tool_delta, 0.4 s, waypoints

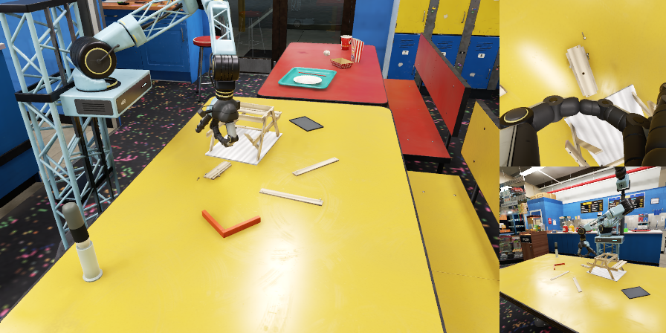R -105 609 1252, -9 100 5, -59 -9 80, 0, tips 0 -15 156, 30 118 163, 0 4 156, -30 117 163. Base. Camera 729, 0 49 87, 100 1 0

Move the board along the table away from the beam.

R518483542505494516504t500501502i500507494m500509505r500508494 B500500500
